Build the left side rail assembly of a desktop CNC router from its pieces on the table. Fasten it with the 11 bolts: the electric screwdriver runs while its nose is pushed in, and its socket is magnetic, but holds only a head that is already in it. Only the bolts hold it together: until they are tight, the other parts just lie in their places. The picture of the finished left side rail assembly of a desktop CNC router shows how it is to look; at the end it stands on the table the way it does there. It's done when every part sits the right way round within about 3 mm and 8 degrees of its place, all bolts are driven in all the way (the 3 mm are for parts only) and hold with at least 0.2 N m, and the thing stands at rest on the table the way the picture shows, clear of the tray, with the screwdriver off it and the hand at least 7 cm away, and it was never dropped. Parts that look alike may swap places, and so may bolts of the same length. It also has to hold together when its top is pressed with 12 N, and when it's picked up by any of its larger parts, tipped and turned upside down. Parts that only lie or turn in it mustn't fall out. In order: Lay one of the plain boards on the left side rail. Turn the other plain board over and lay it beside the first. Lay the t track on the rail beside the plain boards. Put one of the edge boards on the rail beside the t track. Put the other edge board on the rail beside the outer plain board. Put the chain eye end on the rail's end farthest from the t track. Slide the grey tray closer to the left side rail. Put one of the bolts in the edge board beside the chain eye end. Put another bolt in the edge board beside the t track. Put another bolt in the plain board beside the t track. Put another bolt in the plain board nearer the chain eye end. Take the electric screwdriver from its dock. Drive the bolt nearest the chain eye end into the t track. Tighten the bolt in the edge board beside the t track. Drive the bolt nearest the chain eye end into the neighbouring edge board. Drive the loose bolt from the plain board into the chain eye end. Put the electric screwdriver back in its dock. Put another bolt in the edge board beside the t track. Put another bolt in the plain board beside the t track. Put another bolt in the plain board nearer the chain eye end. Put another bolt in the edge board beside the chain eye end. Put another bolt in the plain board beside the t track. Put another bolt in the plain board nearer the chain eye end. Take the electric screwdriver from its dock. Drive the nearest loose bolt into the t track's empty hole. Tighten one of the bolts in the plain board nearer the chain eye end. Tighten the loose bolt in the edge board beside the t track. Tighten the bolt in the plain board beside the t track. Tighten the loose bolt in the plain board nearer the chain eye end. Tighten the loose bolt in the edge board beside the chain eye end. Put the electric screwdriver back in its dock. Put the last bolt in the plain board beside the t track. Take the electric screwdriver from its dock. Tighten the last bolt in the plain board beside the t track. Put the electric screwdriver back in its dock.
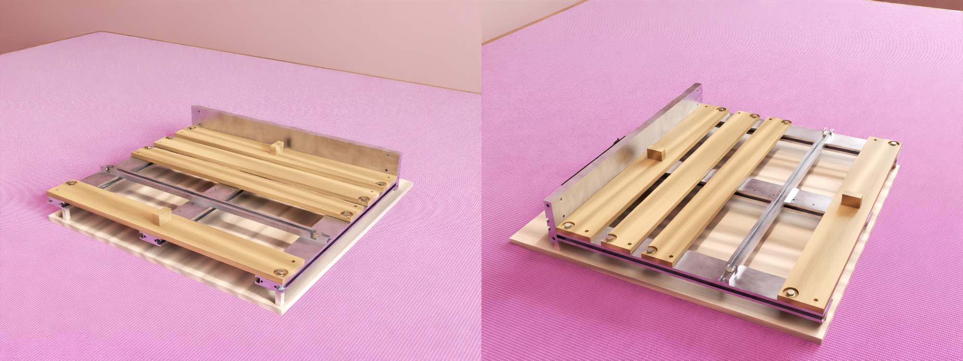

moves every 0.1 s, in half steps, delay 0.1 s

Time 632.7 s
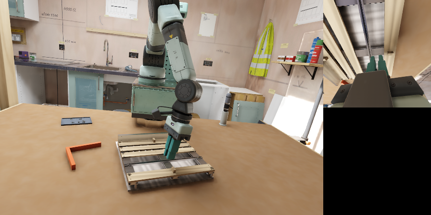C516 R512584391485599492545500411011e496460434

R390506511509492483500
R395508513509490483500
R390506517509490483500
R399504518510492484500
R398504521510492484500
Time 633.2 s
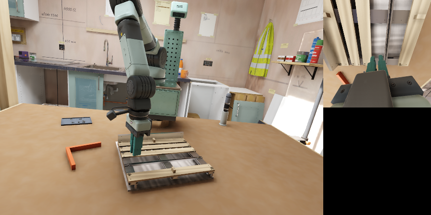C516 R483586395501600501552500415011e463461437

R401506524510490484500
R400504529512490484500
R399502533512492484500
R400502537512492484500
R401504539512490484500
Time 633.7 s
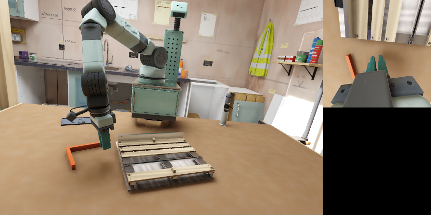C516 R455587403515598512559501419011e434469449

R403504546512490484500
R410504553512490484500
R412504561514490485500
R415504564514490485500
R416502574516490485500
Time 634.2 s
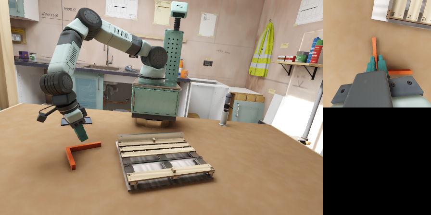C516 R430587417528592525566500425011e417479462

R423502582516490485500
R429504589516490485500
R438504592516490485500
R446502598516490485500
R450498603515490487500e475516547
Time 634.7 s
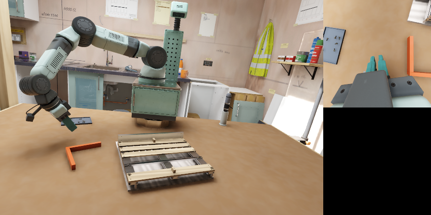C516 R411588440539583541573500432011e408486474

R453500605517490486500
R457502599517490486500
R459504596515490489500
R461502591514490490500
R468506581512492492500e487522533
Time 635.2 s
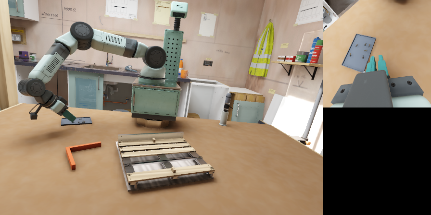C516 R399588467543571556579500439011e403490485

R474510565510494493500e483534541
R482514543509496495500e488538535
R489516524
R495510510502498499500e497518509
R499504502
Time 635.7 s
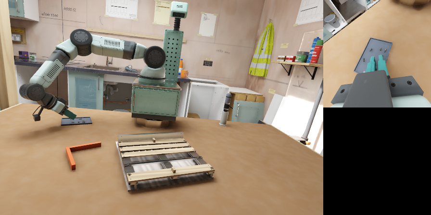C516 R394591480544564562581500442011e400497493

hold
hold
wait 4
R500504500
R501510498
R501516498499502498500
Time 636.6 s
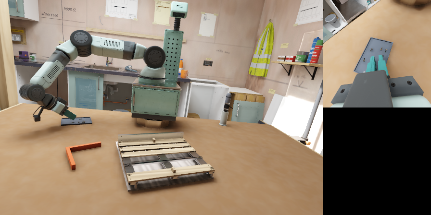C516 R394592480544564563582500442011e399499494

R501520498
R500516500500500500500
hold
hold
hold
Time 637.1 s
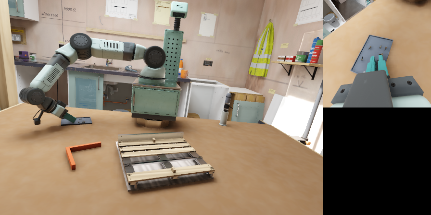C516 R394595480545564562581500442011e399502493

hold
hold
hold
hold
R500502500
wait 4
R500502500
hold
hold
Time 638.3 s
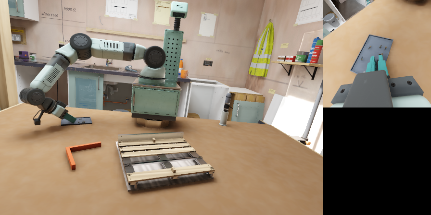C516 R394596480545564562581500442011e400502493

hold
hold
R500502500
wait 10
R500502500
hold
hold
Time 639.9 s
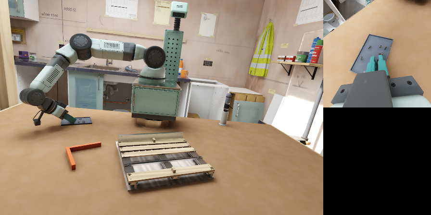C516 R394596480545564562581500442011e400503493

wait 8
R500502500
hold
hold
hold
hold
hold
hold
hold
R500500500500500500489
hold
hold
hold
hold
